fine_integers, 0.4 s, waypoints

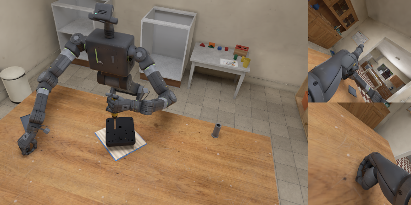R 690 -208 -4, 0 0 -100, 95 -33 0, 0, tips 18 39 106, 19 52 108, 7 43 72, -10 41 63, -21 39 57. L 491 185 379, -23 -97 12, -96 20 -19, 0, tips 66 -95 79, 21 -34 65, 6 -30 59, -11 -27 54, -29 -43 71. Base. Camera 1317 625 1126, -75 -17 -65, -27 96 7
69014,-20831,-413,-25570,-18223,27,0,1799,3943,10596,1942,5218,10761,653,4348,7154,-971,4065,6282,-2097,3888,5705,49129,18494,37934,8560,-13228,12312,0,6568,-9507,7930,2144,-3420,6461,553,-3028,5913,-1113,-2679,5357,-2871,-4302,7144,0,0,0

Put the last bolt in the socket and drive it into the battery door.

68903,-20752,-180,-25556,-18224,51,0,1803,4242,10397,1947,4909,10608,655,4355,6707,-970,4116,5977,-2103,3990,5467,49139,18484,37972,8589,-13288,12290,53,6387,-9571,7947,2148,-3494,6206,546,-3267,5752,-1139,-2847,5099,-2876,-4273,6985,-2,1,0
